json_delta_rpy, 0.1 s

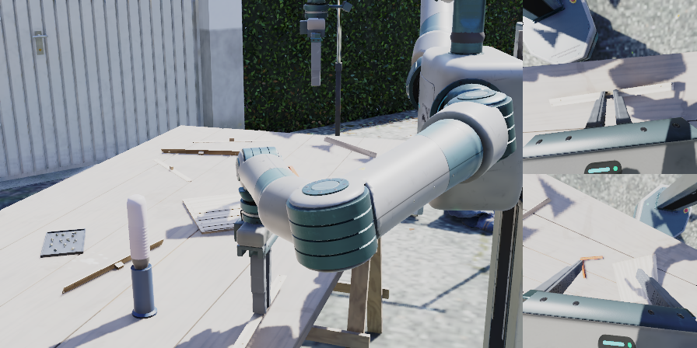R 352 -528 329, 0 0 -100, 0 100 0, 128. L 443 268 37, 0 0 -100, 20 98 0, 17. Base. Camera 340 1356 618, 9 -95 -29, -100 -9 -2

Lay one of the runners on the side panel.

{"left": {"position": {"x": -0.2, "y": -0.3, "z": 7.9}, "grip": 0.00}}
